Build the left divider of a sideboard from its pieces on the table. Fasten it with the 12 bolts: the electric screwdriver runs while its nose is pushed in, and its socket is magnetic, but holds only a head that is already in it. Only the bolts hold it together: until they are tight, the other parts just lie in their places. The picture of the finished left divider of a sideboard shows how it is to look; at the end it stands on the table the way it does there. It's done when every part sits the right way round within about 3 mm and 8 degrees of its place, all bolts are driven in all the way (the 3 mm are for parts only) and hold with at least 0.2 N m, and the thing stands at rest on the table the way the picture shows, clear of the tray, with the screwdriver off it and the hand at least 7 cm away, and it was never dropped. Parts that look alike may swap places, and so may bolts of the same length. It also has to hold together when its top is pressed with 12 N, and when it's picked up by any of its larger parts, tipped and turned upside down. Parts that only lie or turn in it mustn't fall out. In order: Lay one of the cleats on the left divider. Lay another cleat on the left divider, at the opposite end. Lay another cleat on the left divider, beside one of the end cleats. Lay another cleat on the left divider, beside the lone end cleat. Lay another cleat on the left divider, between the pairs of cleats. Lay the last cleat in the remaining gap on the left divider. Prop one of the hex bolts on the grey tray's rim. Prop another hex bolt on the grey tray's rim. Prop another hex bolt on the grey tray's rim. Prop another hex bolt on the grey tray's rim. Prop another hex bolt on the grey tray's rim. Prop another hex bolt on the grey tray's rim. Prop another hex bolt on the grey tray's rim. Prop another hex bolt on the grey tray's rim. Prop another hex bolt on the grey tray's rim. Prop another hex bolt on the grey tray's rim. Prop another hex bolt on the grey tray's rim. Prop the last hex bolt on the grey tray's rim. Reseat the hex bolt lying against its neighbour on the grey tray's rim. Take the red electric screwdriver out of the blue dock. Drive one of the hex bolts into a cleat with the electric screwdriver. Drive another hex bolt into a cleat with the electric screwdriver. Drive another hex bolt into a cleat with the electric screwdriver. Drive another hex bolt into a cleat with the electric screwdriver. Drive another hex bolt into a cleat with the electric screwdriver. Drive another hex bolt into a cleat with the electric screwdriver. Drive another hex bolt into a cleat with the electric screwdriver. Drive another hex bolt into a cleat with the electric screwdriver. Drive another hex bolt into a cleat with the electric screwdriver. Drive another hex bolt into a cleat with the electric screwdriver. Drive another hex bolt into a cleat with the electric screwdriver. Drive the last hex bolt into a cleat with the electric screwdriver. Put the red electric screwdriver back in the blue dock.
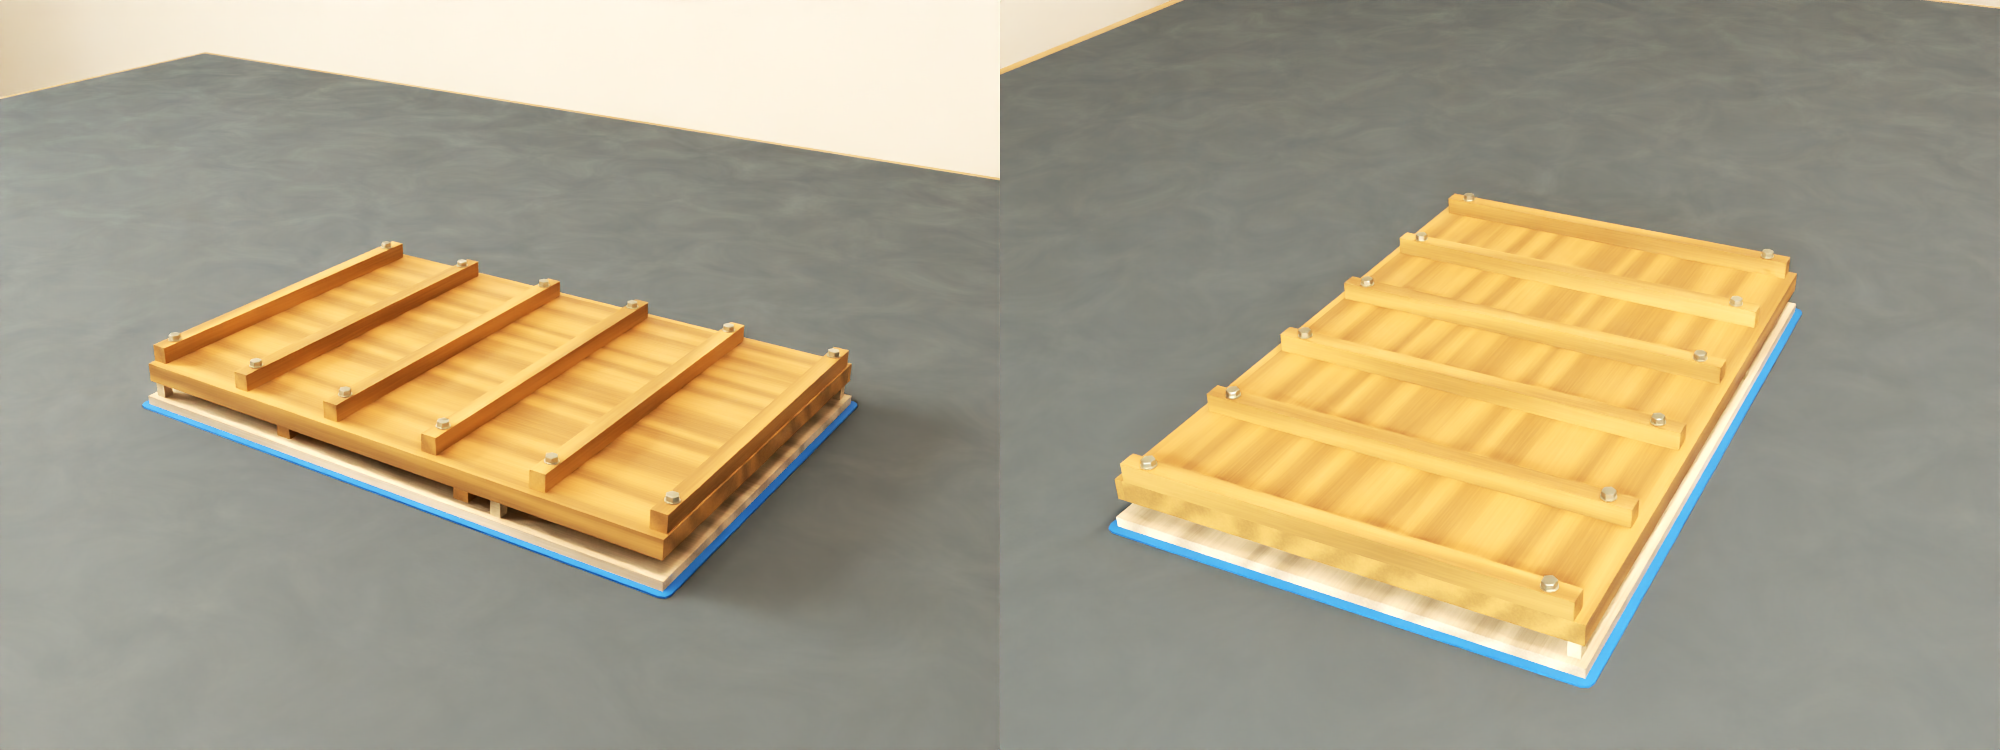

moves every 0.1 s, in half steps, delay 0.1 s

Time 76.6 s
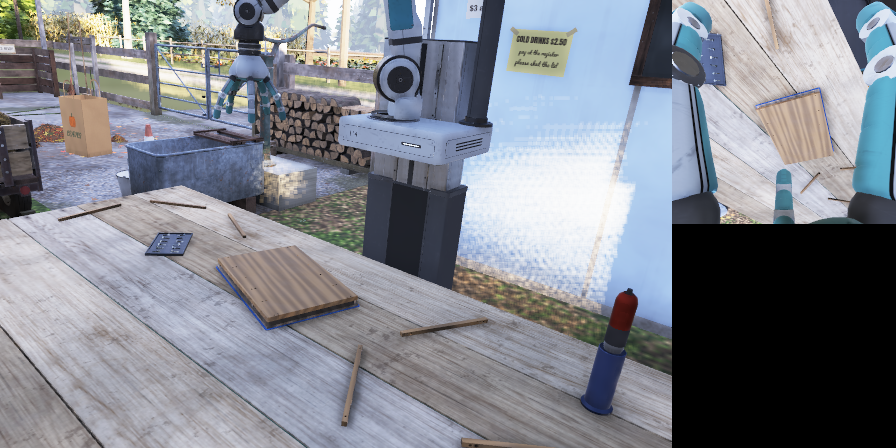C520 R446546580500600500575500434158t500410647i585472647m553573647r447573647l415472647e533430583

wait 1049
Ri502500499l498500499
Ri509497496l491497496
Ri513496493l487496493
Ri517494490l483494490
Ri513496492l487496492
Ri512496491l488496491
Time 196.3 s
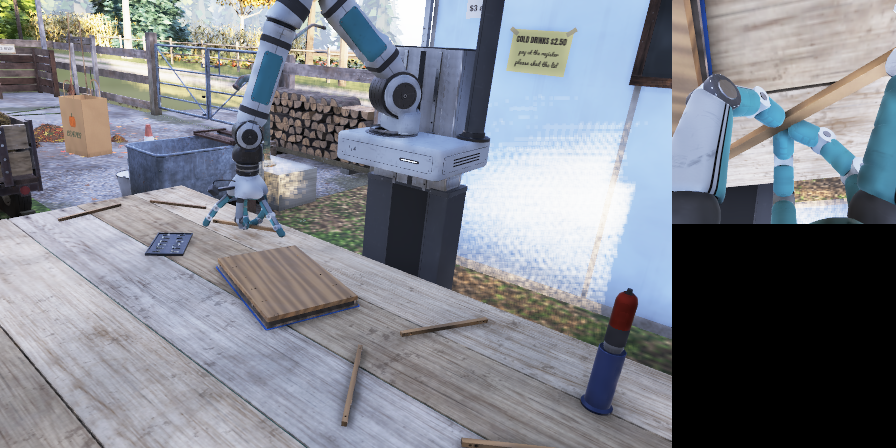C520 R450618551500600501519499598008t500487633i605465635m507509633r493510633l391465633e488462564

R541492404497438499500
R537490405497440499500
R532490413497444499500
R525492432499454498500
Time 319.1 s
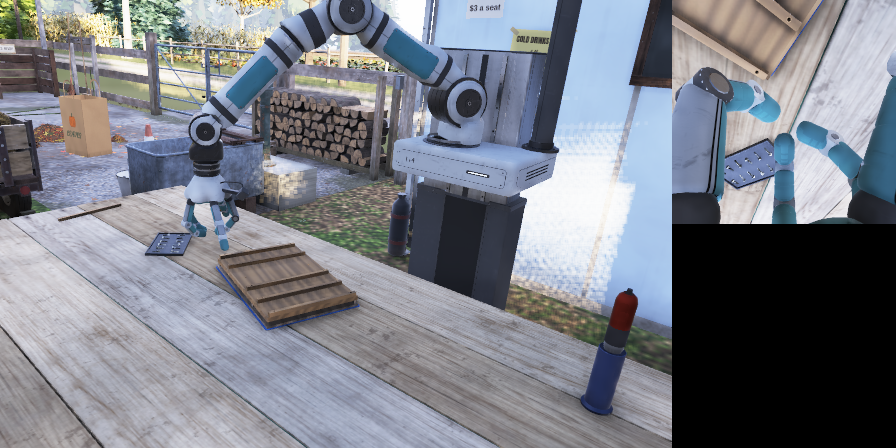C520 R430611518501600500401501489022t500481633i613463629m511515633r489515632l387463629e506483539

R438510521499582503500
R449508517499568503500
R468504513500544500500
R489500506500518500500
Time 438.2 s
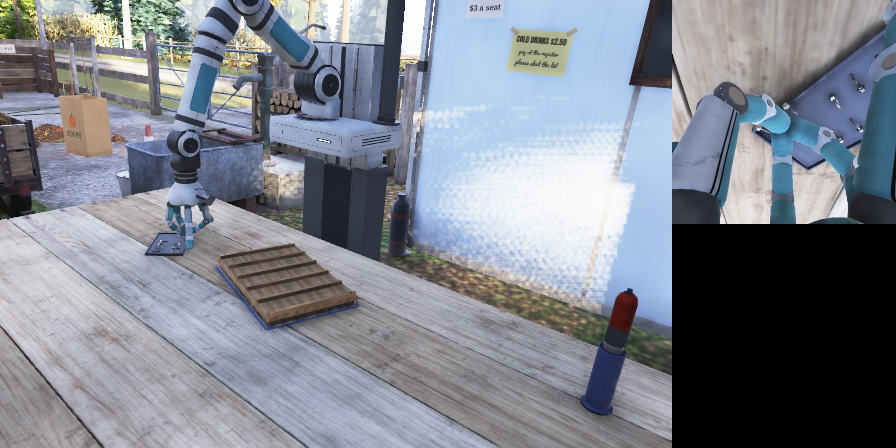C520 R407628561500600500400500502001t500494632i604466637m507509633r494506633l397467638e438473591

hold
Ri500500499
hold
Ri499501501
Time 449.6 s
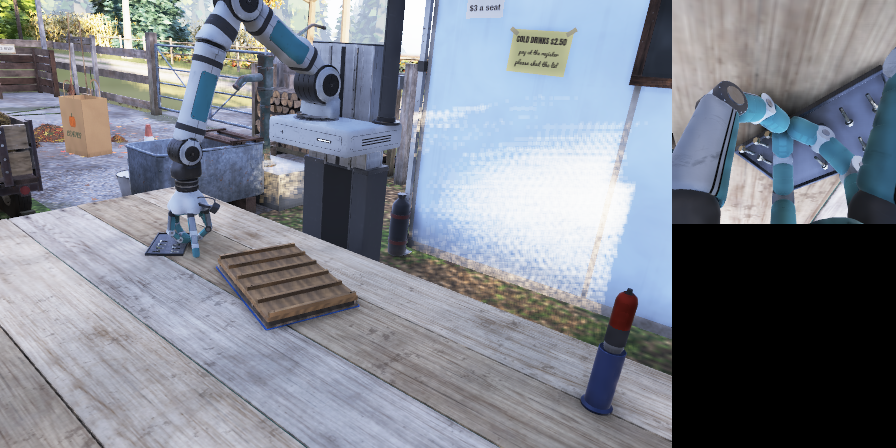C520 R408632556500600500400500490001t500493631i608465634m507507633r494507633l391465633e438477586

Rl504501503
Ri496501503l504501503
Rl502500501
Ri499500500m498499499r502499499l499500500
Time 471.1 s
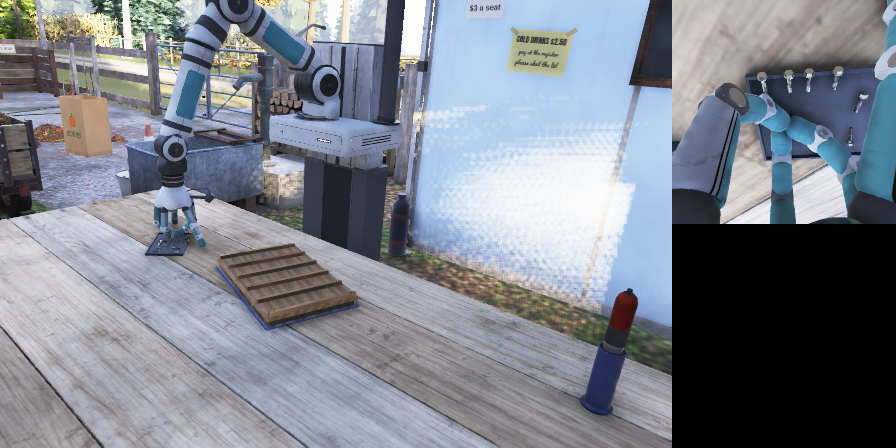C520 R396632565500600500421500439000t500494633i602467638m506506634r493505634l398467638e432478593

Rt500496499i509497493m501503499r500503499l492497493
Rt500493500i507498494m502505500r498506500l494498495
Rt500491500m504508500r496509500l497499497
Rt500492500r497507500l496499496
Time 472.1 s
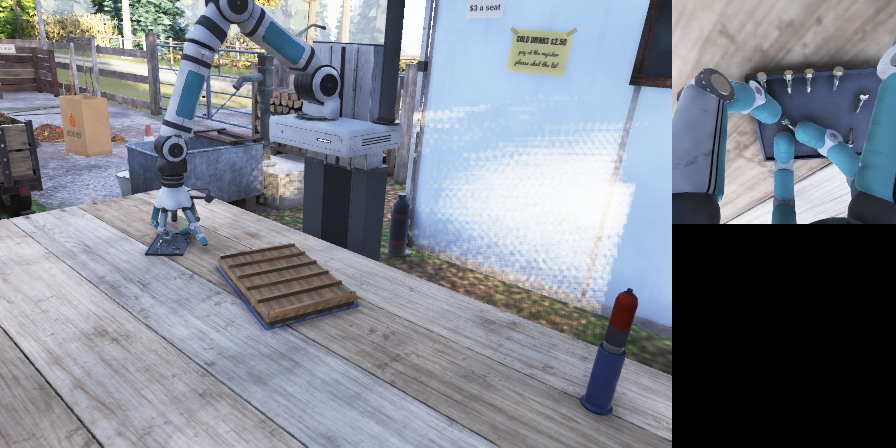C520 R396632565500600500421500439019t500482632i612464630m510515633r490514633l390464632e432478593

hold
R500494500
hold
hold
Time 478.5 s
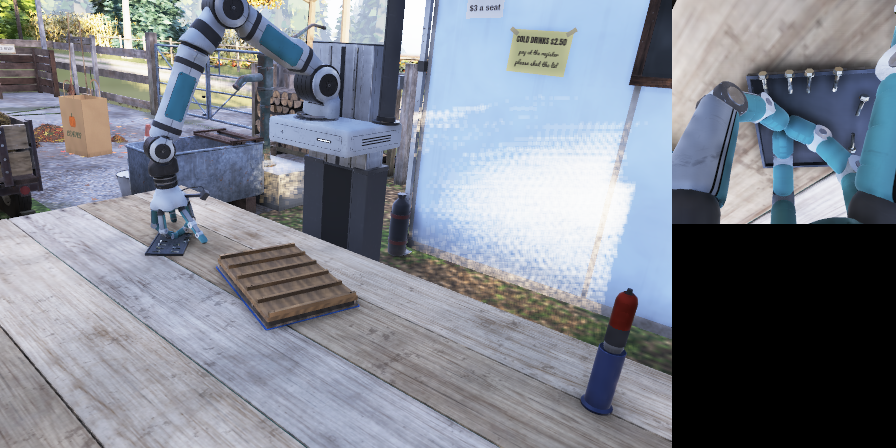C520 R396633565511599503422510439002t500493633i611464631m506506634r492509634l389464631e429481593

Ri498501502l502501502
Ri499500501r502498499l501500501
Ri499500501
hold
R501490502500496500500
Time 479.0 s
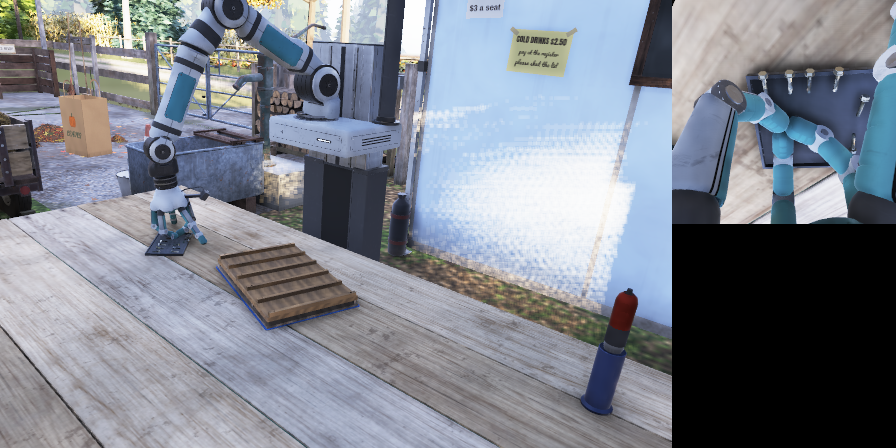C520 R396633565511599503422510439002t500493631i608465634m507506632r493508633l393465634e429481593

R497468503501486502500m497500499l501500500
R492458507499468504500
R485472511496440506500i499501501
R481490517494418506500r503499498l504502503
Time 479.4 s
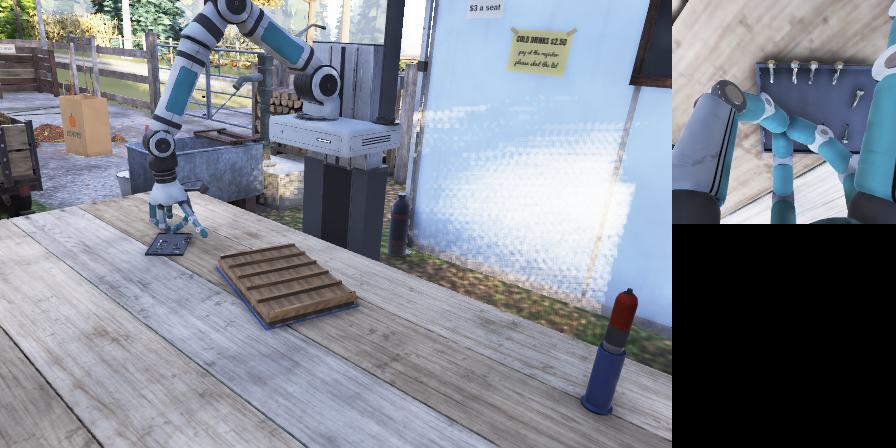C520 R395628566509600504430509429002t500493631i607465634m506506633r493508633l394465635e431477594

R478498516492410509500
R480502515492414507500
R484504516493428504500
R489506512497450503500
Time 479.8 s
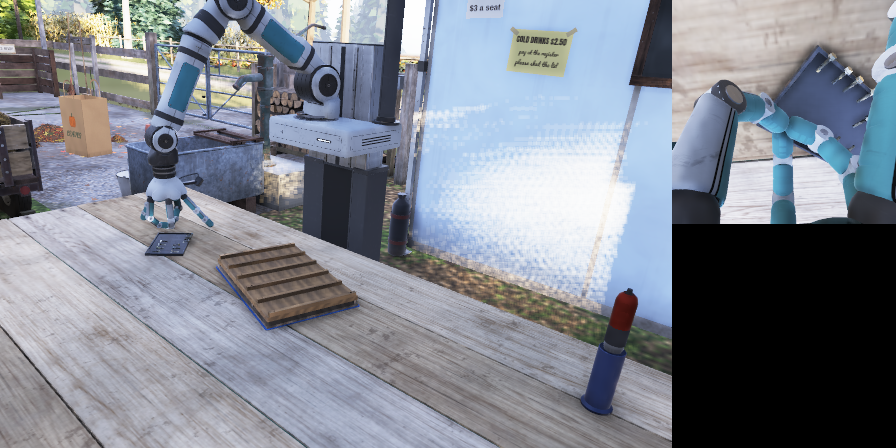C520 R391627569502600502486502401002t500493631i607466635m506506633r493508633l398467638e431476596

R496502506499476503500
hold
R501498502
hold
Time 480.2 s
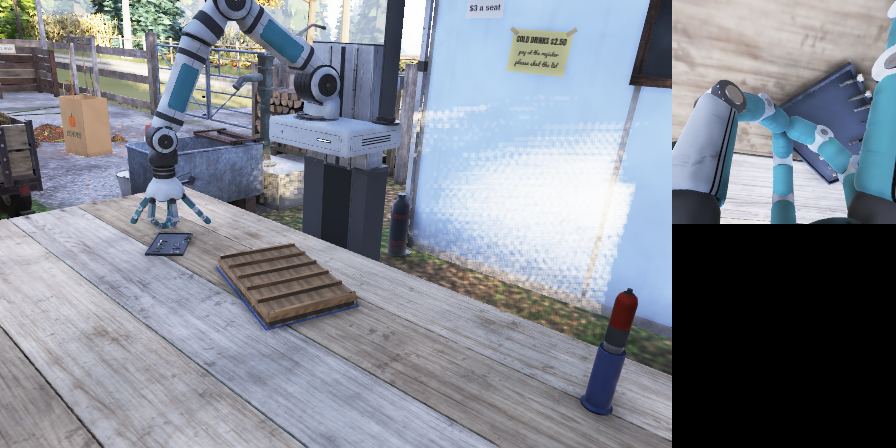C520 R389628570500600500509500400002t500493631i607466635m506506633r493508633l398467638e430476597

hold
hold
hold
Rm497499498
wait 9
Rt500500501
hold
hold
hold
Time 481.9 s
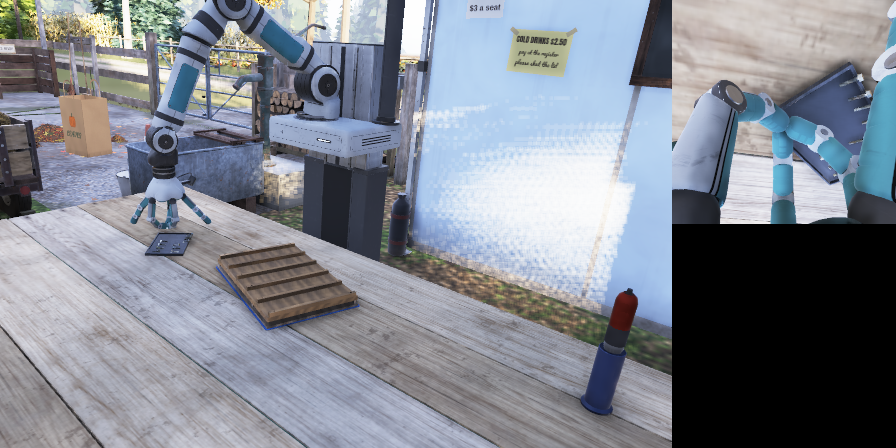C520 R389628570500600500509500400002t500492632i607466635m506506633r493508633l398467638e430476597

hold
R505500502
R518504509500498500500r503500499
R528510514
R523514511
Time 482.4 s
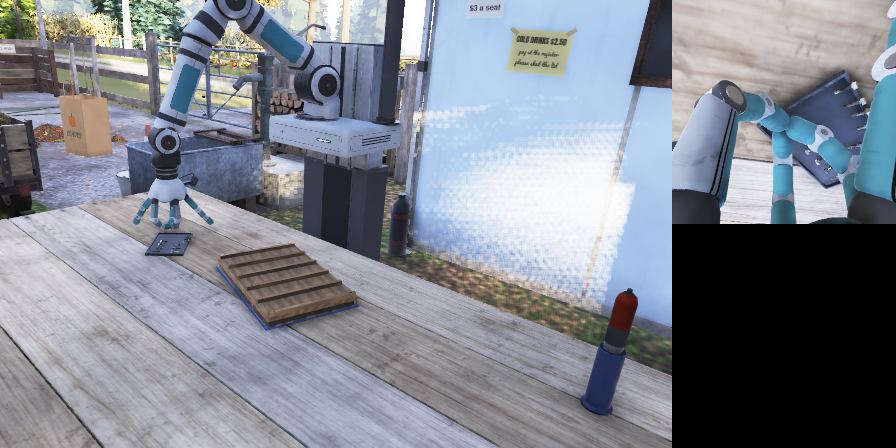C520 R392629571500600500510500400002t500492632i607466635m506506633r493508633l398467638e430476597

R510514505
R504510501
R503506501
R501504502
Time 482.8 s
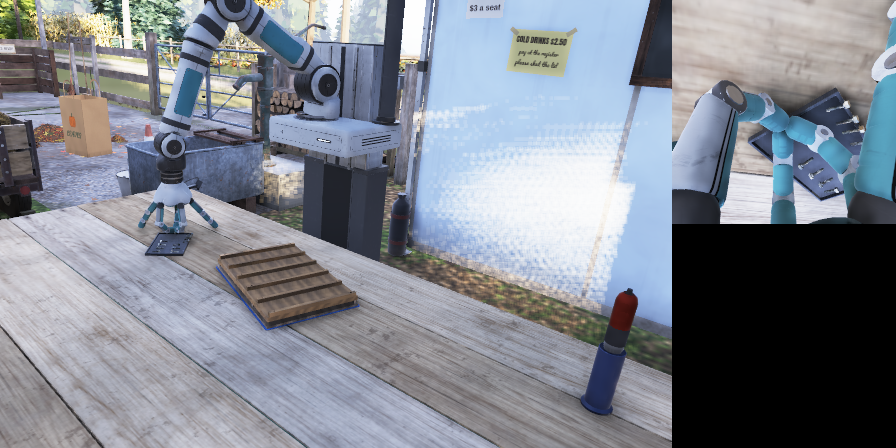C520 R394631572500600500510500400002t500492632i607466635m507506633r493508633l398467638e430477596

R501504502
hold
Rt500500499
hold
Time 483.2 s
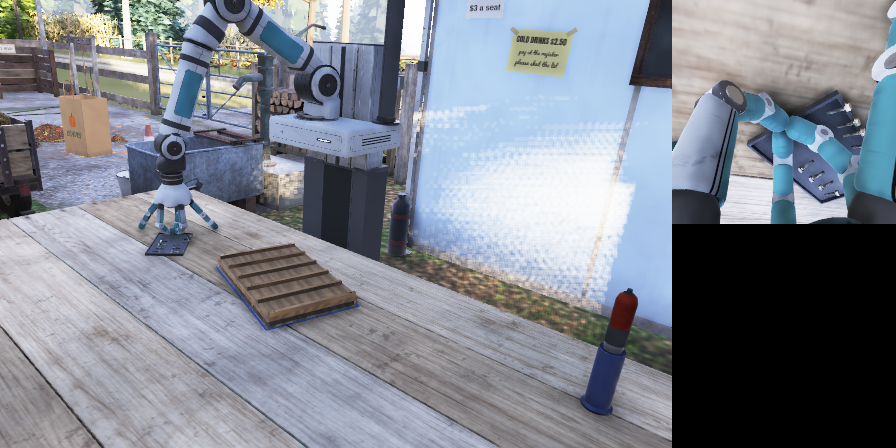C520 R394632572500600500510500400002t500492632i607466635m507506632r493508633l398467638e429477596

hold
hold
Rt500501500m498500499r502499499
Rt500499500i501499499m499502499r501500499l498499499
Rt500495501i503498497m501505500r499503500l493498495
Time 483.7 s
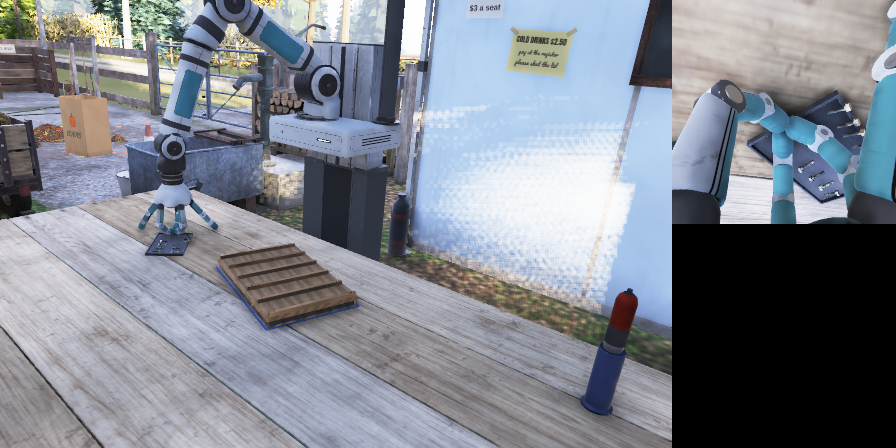C520 R394632572500600500510500400002t500492631i607466635m507505632r493508633l398467638e429477596

Rt500491501i504498496m503508500r497505500l490497492
Rt500492501r497506500l492497493
Ri504499496m503505501
Rl497499497
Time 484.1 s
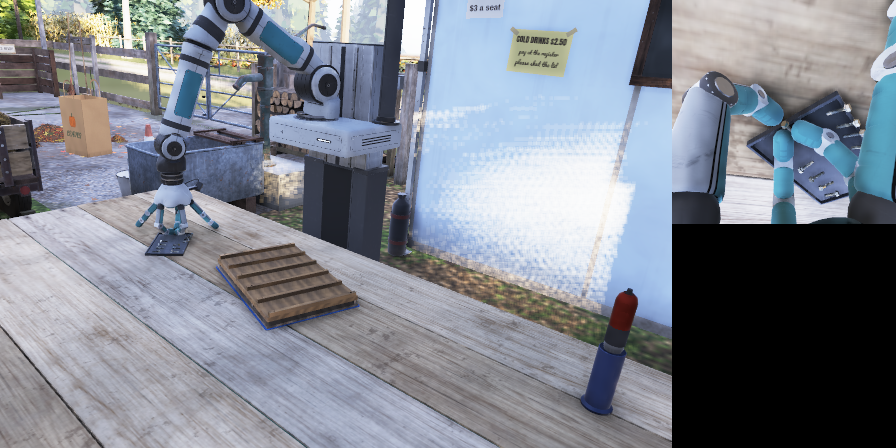C520 R394632572500600500510500400015t500484632i608465634m509512632r491512632l389464631e429477596

Ri503499498
hold
Ri504499496
hold
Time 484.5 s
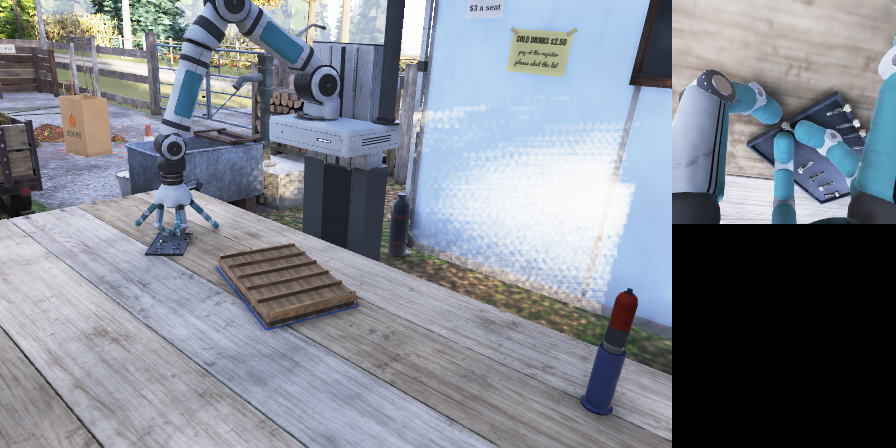C520 R394632572500600500510500400018t500483632i610464632m510514633r490514632l387463629e429477596

hold
hold
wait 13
R501492502t500499500
R501472502
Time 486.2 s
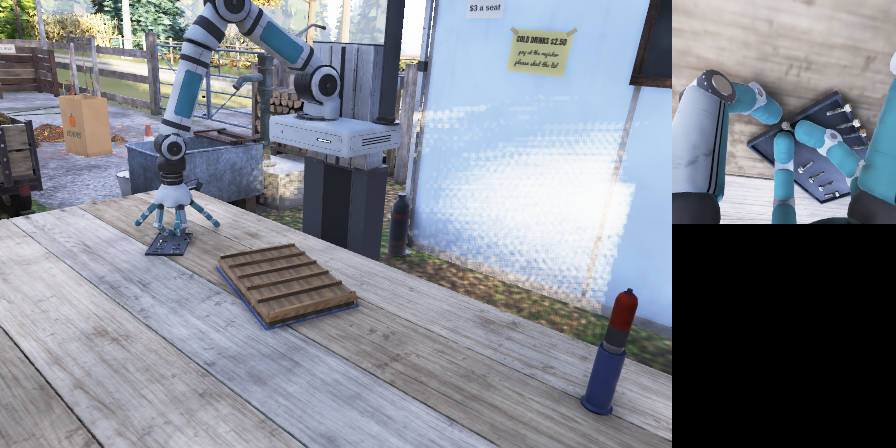C520 R394632572500600500510500400018t500483632i612464629m510514633r490514632l387463629e429477596

R500452500500496500500
R502442493500490500500
R504450482500476500500
R509476463500446500500
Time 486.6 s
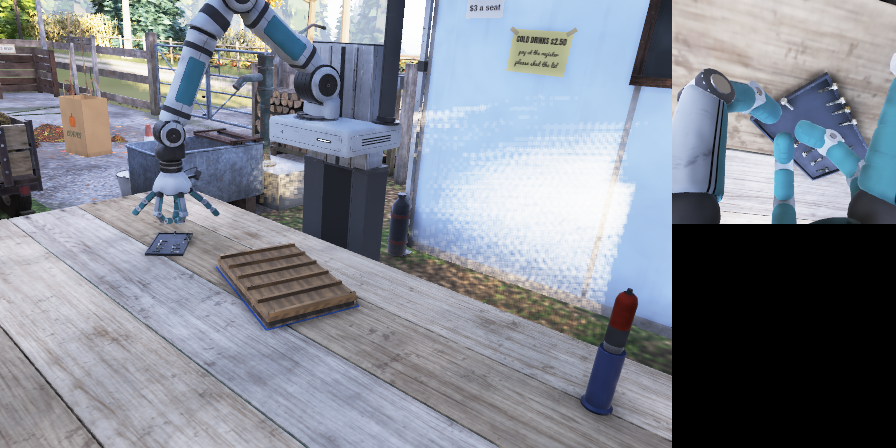C520 R394622571500600500516500401019t500482632i612464629m510514633r490514632l387463629e434471599

R513498445502424499500
R516510435503416501500
R516510435503414501500
R517510437501416502500
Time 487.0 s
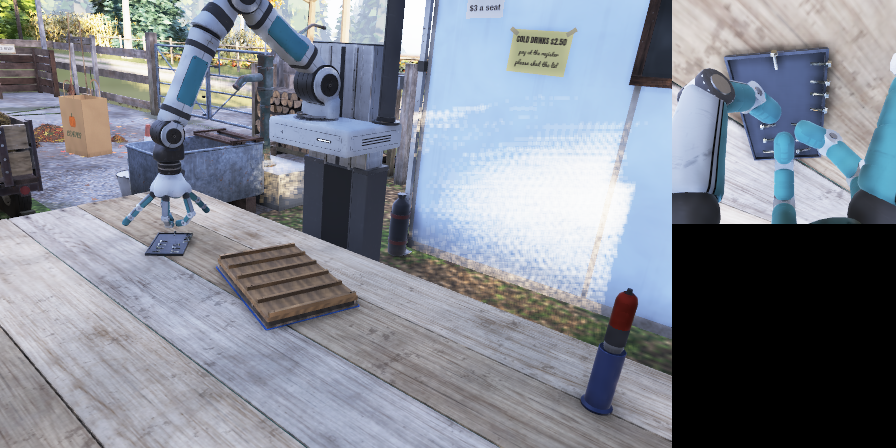C520 R396622560499600501560502420019t500482632i612464629m510514633r490514632l387463629e437472593

R517508437501416504500
R515508440501414504500
R512508443499420503500
R509508453498434501500
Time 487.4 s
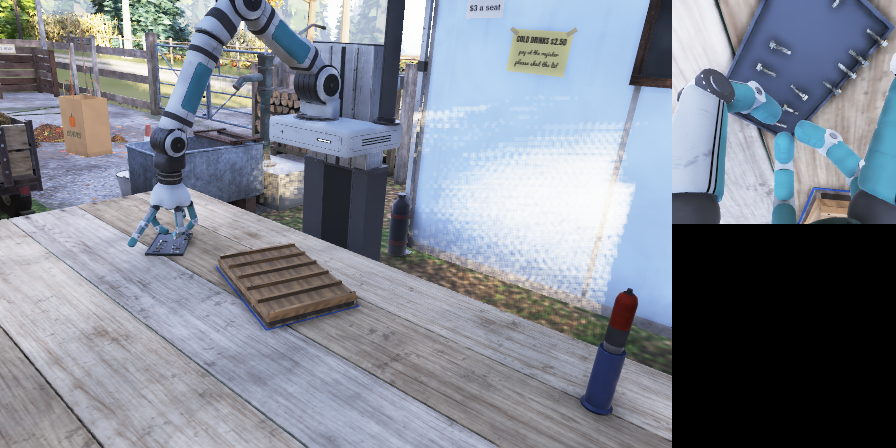C520 R400624546496600502596504474019t500482632i612464629m510514633r490514632l387463629e440476585

R507506466498452501500
R503500484498476501500
hold
R499498503
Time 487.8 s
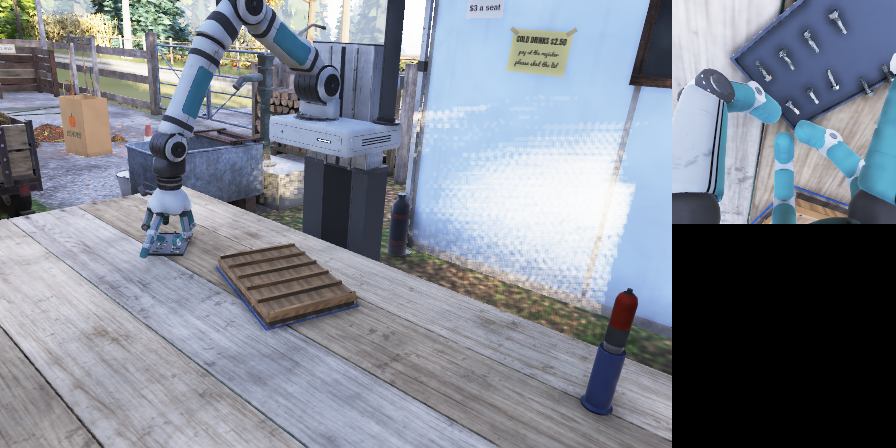C520 R401626538495600499599505510019t500482632i612464629m510514633r490514632l387463629e442478582

hold
hold
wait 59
R499502511
R499512528
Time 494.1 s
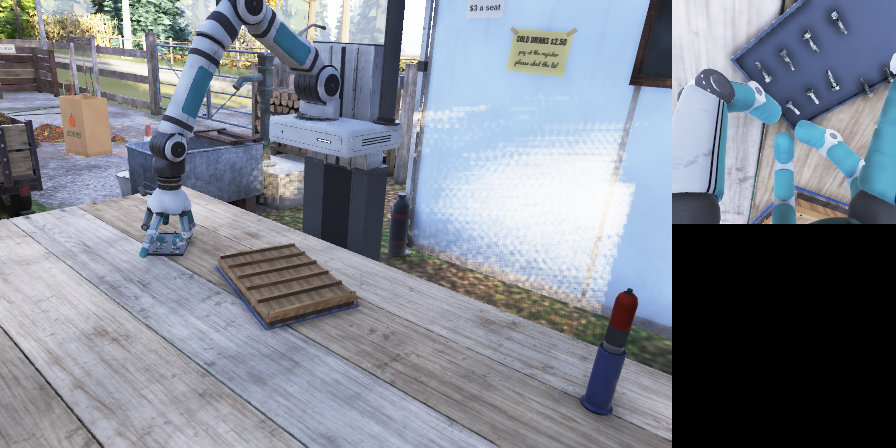C520 R401626538495600499599505510019t500482632i612464629m510514633r490514632l387463629e441478582

R500520536
R498522530
R498518520501502502500
R499512511
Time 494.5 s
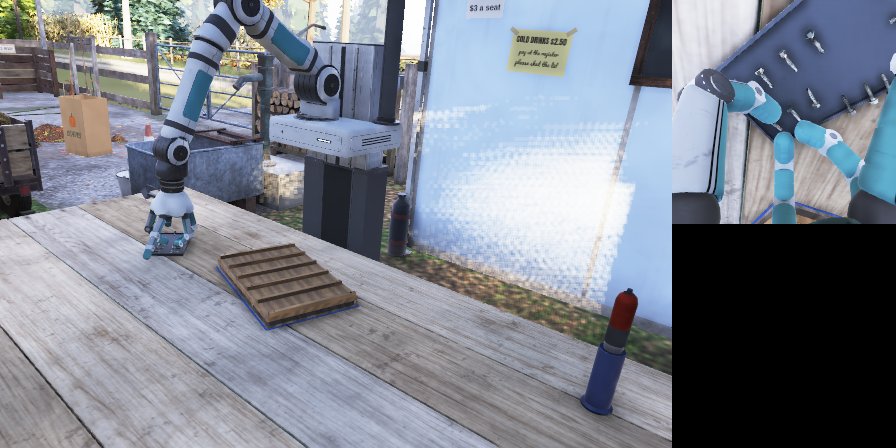C520 R401630544495600499599505510019t500482632i612464629m510514633r490514632l387463629e439479583

R501508504500500500500
R500506500
R500504500
R501504502
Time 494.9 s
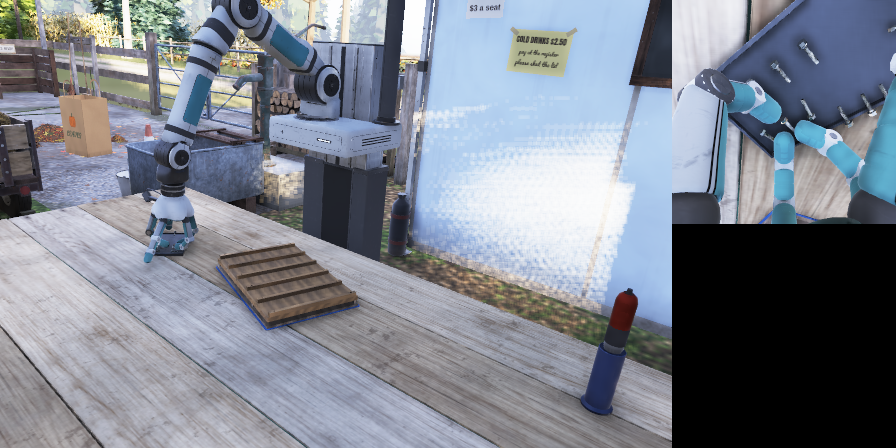C520 R401632545495600500599505509019t500482632i612464629m510514633r490514632l387463629e438481582

hold
R501500502
hold
hold
